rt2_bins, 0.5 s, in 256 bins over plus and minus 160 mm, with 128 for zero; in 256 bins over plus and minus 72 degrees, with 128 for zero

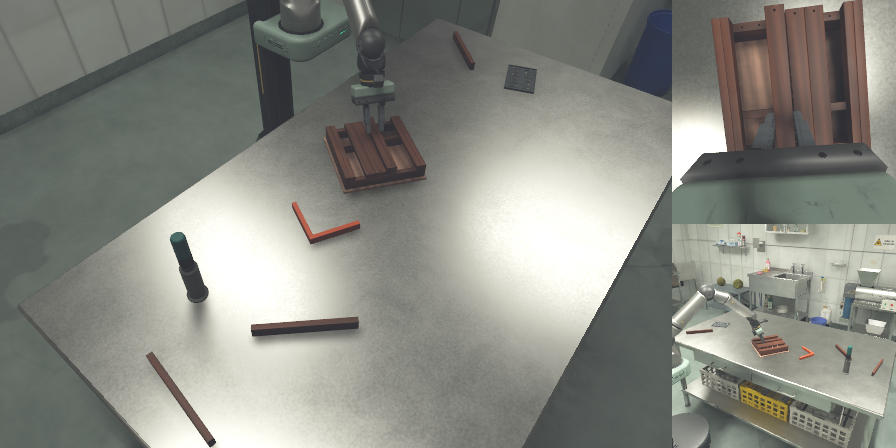R 615 -327 68, 30 -23 -93, -60 -80 0, 26. Base. Camera 1244 -1266 933, -42 51 -75, 77 64 0

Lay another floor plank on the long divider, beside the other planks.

0 128 127 125 128 128 128 255 128 128 128
